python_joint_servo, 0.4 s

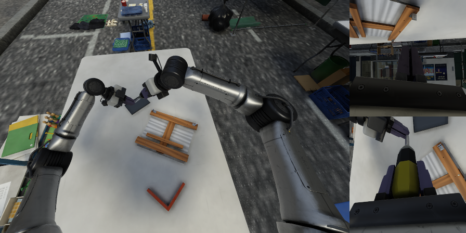R joints 80 15 -74 93 79 -63 38, 543 107 286, 18 62 -76, 65 -66 -38, 32. L joints 46 39 -35 86 91 -84 110, 582 231 161, 6 -67 -74, 98 -9 16, 2. Torso joints 303. Base. Head 0 62. Camera 224 0 673, 47 0 -88, 0 -100 0
right.servo_j([1.400, 0.258, -1.296, 1.628, 1.384, -1.107, 0.671])
right.gripper.move(0.032)
left.servo_j([0.805, 0.686, -0.619, 1.499, 1.581, -1.469, 1.917])
left.gripper.move(0.002)
torso.move(0.303)
base.move(0.000, 0.000, 0.000)
head.move(-0.001, 1.083)

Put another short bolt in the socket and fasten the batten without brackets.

right.servo_j([1.400, 0.259, -1.295, 1.629, 1.384, -1.105, 0.670])
right.gripper.move(0.000)
left.servo_j([0.808, 0.687, -0.618, 1.511, 1.582, -1.470, 1.930])
left.gripper.move(0.000)
head.move(-0.004, 1.082)
